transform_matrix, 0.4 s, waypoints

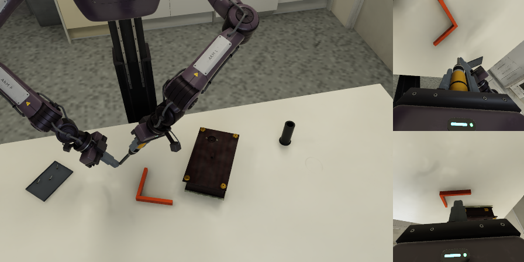R 437 -115 109, 18 57 -80, -95 31 1, 0. L 466 -20 227, -18 -53 -83, 49 -78 39, 30. Base. Camera 1161 30 1100, -63 13 -77, 21 98 -1
right matrix: -0.250 -0.952 0.177 0.437 -0.765 0.306 0.566 -0.115 -0.593 0.006 -0.805 0.109; gripper: 0.000
left matrix: 0.852 0.493 -0.176 0.466 0.338 -0.775 -0.533 -0.020 -0.399 0.395 -0.827 0.227; gripper: 0.030
base: 0.000 0.000 0.000

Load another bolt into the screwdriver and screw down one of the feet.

right matrix: -0.250 -0.952 0.177 0.436 -0.766 0.306 0.566 -0.114 -0.593 0.006 -0.805 0.109
left matrix: 0.851 0.494 -0.177 0.466 0.337 -0.774 -0.536 -0.020 -0.402 0.397 -0.825 0.227; gripper: 0.000
